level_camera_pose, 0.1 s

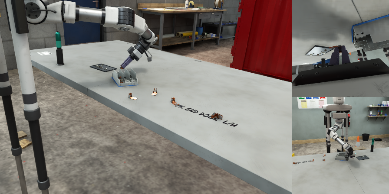R -113 400 1442, -67 72 -18, 25 0 -97, 9. Base. Camera 1210, 2 38 92, 100 -4 0
R472600610433572482525500403009 B500500500

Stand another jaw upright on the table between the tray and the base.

R471604612432571483524500403000
